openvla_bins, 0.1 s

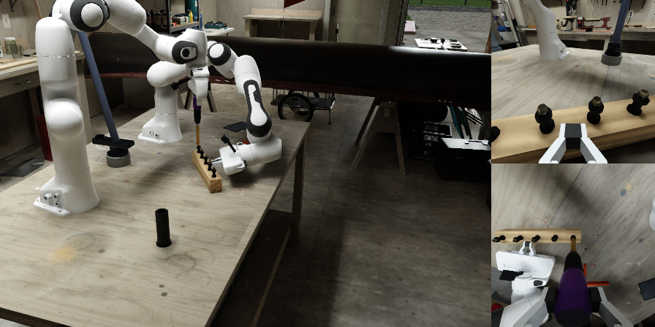R -199 -259 1732, -3 92 39, -32 -38 87, 34. L -128 0 1686, -97 22 -6, -15 -40 91, 0. Camera 1511, 2 -92 -40

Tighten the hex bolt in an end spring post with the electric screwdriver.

128 128 128 128 128 128 78 128 128 128 128 128 128 0
